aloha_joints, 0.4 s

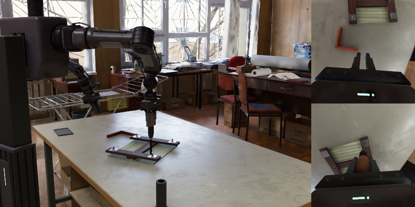R joints 93 74 -120 104 -63 -6 29, 393 -389 196, -1 0 -100, -100 0 1, 34. L joints 78 38 -113 83 -36 16 -132, 511 94 164, 1 -51 -86, -100 -1 -1, 16. Torso joints 878. Base. Camera -931 -1360 651, 80 57 -21, 58 -82 0
[1.369, 0.663, -1.970, 1.441, -0.634, 0.277, -2.309, 0.14, 1.617, 1.293, -2.102, 1.818, -1.101, -0.104, 0.501, 0.31, 0.878, 0.000, 0.000, 0.000]

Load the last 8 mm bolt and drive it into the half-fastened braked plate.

[1.369, 0.662, -1.970, 1.440, -0.635, 0.278, -2.308, 0.14, 1.609, 1.296, -2.107, 1.820, -1.083, -0.116, 0.498, 0.01, 0.878, 0.000, 0.000, 0.000]
